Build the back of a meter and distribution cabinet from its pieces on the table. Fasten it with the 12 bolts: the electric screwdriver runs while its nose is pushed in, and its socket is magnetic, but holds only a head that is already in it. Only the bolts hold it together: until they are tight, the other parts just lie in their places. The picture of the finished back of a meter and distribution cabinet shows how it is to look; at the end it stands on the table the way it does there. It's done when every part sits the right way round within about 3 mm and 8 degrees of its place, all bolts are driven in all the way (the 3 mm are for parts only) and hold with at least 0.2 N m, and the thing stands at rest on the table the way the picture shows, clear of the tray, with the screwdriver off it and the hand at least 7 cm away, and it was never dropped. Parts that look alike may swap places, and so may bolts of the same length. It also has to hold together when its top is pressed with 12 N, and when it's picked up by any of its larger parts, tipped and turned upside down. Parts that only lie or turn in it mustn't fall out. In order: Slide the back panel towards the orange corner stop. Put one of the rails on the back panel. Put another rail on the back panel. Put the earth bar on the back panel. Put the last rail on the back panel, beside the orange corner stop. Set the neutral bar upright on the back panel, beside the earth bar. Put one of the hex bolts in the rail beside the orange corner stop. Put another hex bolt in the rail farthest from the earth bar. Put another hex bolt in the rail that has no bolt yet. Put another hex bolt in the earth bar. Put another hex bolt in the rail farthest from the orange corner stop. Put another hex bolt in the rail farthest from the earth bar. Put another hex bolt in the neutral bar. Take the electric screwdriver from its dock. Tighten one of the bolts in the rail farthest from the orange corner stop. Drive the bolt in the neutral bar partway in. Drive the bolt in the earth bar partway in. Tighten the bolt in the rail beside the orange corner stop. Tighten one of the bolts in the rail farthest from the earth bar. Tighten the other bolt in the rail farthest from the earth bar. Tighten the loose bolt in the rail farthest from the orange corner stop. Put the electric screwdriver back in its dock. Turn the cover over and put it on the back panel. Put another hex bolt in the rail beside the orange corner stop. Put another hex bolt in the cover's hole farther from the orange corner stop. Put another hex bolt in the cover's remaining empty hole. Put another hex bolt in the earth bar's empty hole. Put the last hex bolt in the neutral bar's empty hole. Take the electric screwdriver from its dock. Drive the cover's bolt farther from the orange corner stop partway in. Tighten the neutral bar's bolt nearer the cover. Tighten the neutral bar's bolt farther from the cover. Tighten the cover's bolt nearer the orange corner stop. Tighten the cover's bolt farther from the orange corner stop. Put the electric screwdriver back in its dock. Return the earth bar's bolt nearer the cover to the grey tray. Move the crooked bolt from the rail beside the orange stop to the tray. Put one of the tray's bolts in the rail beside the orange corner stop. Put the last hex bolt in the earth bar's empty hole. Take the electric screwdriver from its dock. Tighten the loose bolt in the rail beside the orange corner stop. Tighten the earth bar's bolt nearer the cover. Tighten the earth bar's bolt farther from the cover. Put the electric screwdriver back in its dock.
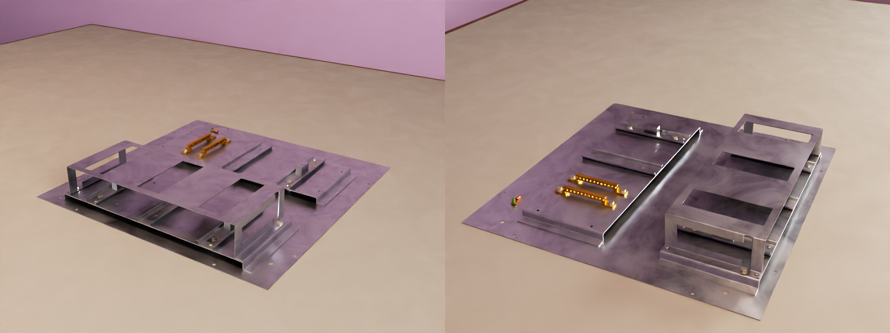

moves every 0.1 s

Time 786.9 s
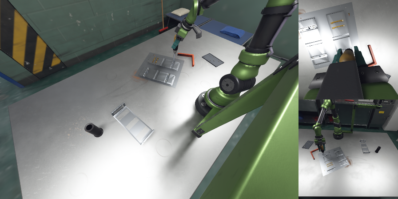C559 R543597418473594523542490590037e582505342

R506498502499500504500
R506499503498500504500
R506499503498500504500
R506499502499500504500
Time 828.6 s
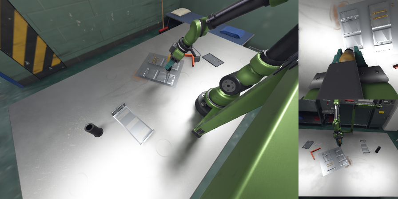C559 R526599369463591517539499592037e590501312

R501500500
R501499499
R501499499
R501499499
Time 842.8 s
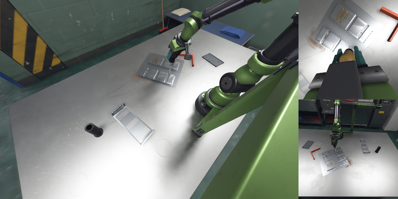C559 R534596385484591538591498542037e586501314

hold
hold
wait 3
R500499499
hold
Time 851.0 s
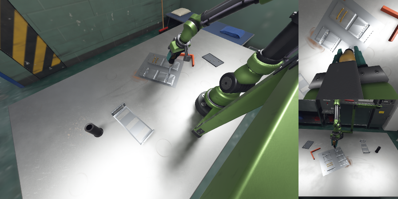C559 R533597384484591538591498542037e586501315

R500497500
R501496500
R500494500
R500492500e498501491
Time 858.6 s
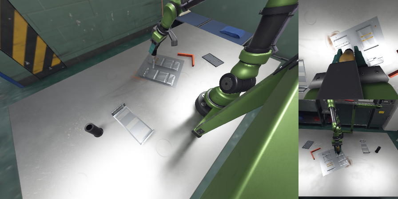C559 R502591396467591523553498585037e581506344

R472506509500484501500
R484507505500491501500
R492506502501496501500
hold
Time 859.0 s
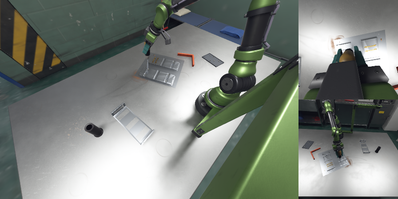C559 R494595399463591518539498592037e577510354

hold
hold
hold
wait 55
R502499500500503500500
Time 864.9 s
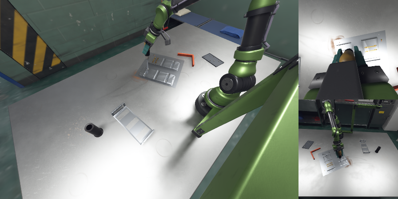C559 R494595399462591518539498592037e577510354

R505499499500506500500
R505501498500507500500
R504502498500506500500
R502502499
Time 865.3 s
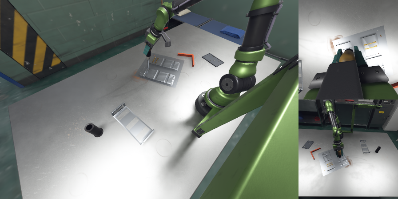C559 R496595398464591521548498588037e577509351

hold
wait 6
R500500499
R501501499
hold
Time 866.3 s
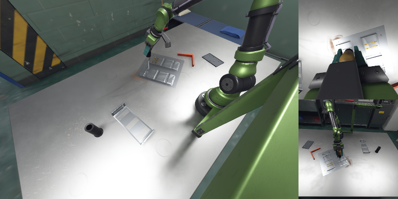C559 R496596398464591521548498588037e577509351

hold
R500500500
R500500501
R500500501
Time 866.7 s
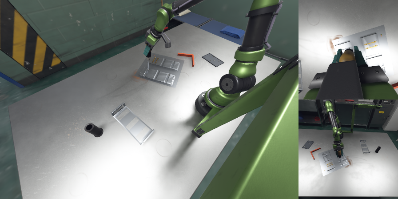C559 R496596398464591521548498588037e577509351

hold
hold
hold
hold
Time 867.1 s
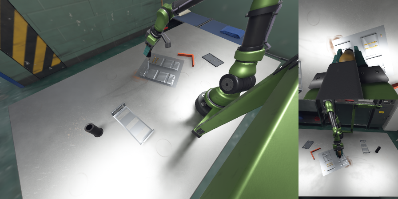C559 R496597398464591521548498588037e577509352

hold
hold
hold
hold
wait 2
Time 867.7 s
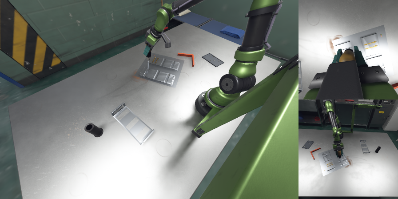C559 R496597398464591521548498588037e577509352

R500500500
hold
R500501501
R500502501
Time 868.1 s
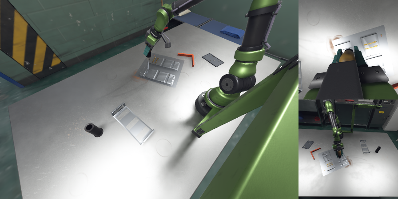C559 R496597398464591521548498588037e577509352

R500504500
R500505500500500500500
R500505500
hold
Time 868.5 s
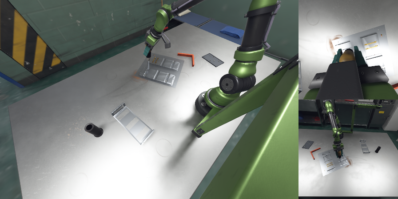C559 R496597398465591521548498588037e576510352

hold
hold
hold
R501504499
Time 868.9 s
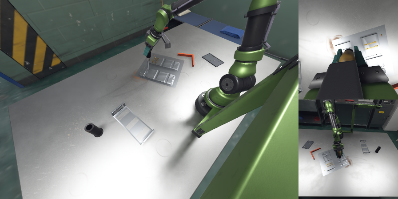C559 R496597398465591521547498588037e576510352

hold
R500505500
hold
hold
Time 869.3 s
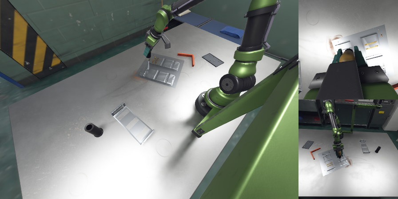C559 R496598398465591521547498588037e576510352

hold
R501504499
hold
hold
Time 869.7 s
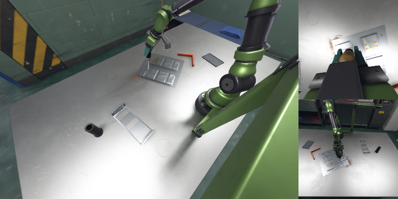C559 R496598398464591521547498588037e576509352

hold
hold
hold
R501504500
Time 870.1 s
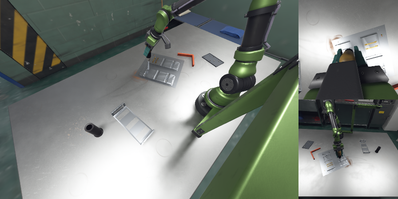C559 R496598398464591521547498588037e576509352

hold
hold
R500504500
hold
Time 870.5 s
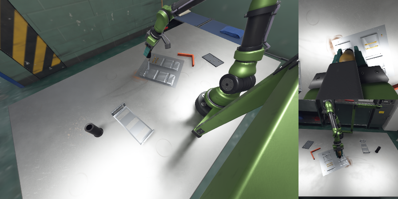C559 R496598398464591521547498588037e576510352

R500504499
hold
hold
R501504500
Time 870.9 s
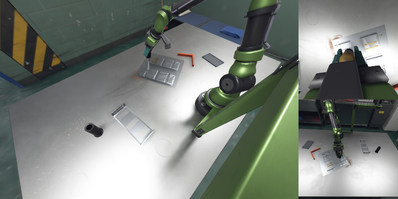C559 R496598398464591521547498588037e576510352

hold
hold
hold
hold
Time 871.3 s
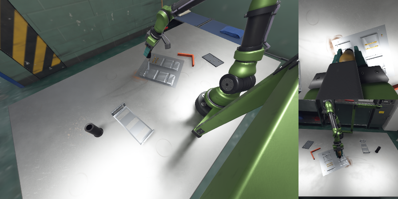C559 R496598398464591521547498588037e576510352

hold
hold
hold
hold
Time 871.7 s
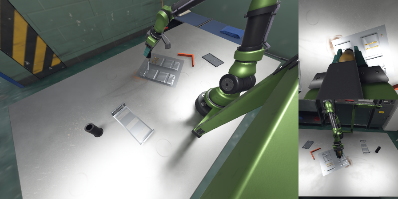C559 R496598398464591521547498588037e576510352

hold
hold
R501502500
R501500500
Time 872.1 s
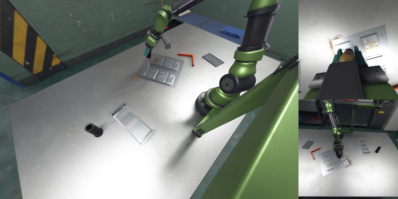C559 R496598398464591521547498588037e576510352

R501499500
R501499500
R501498500
hold
R501497500
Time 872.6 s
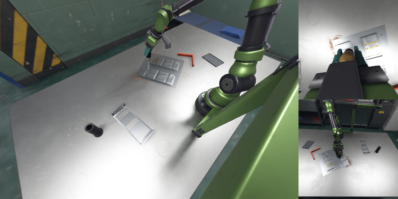C559 R496598398464591521547499588037e577509352

hold
R500496500
R500495500
R500494500
